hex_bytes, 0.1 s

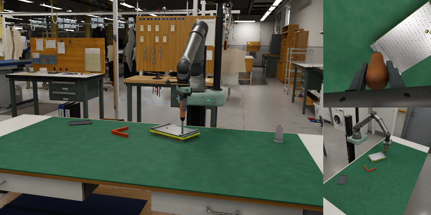R 121 343 1713, 1 100 0, -28 0 96, 35. Base. Camera 532, 0 20 98, 100 -1 0

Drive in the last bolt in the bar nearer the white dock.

800800800800800800FF2800800800
